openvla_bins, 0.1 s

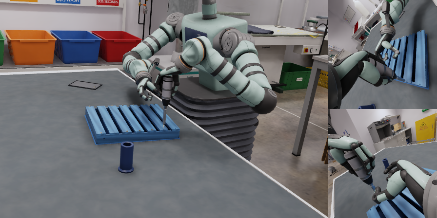R -26 -37 1309, 68 63 -37, -61 23 -76, 28, tips 13 11 90, 13 67 91, 5 36 62. L 9 -57 1273, -11 93 36, 91 24 -33, 26, tips 13 -18 104, 20 -55 105, 6 -56 105. Base. Camera 567, 9 -93 -35

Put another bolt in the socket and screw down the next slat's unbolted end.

128 128 128 128 128 128 90 128 128 128 128 128 128 128 128 128 128 129 129 128 128 128 35 128 128 128 128 127 129 128 128 128 128 128 128
